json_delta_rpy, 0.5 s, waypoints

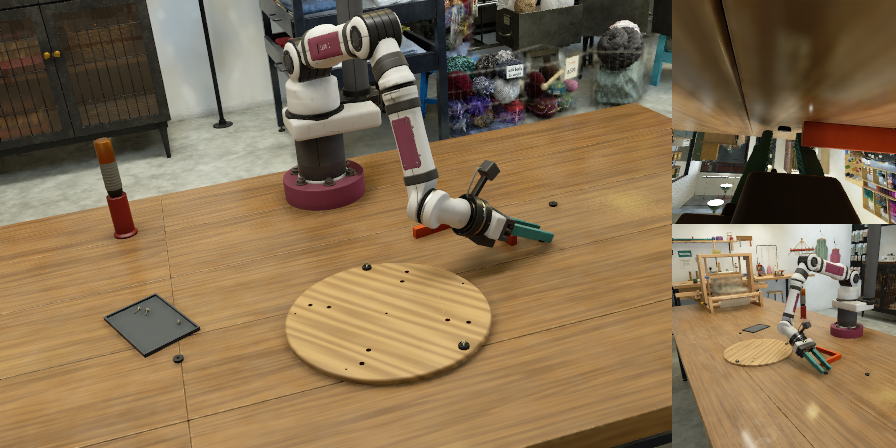R 378 291 19, -15 88 -46, -99 -16 0, 26. Camera 1395 -280 634, -88 19 -45, 25 96 -10

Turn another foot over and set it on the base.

{"arm": {"position": {"x": 0.2, "y": 0.6, "z": -6.4}}}
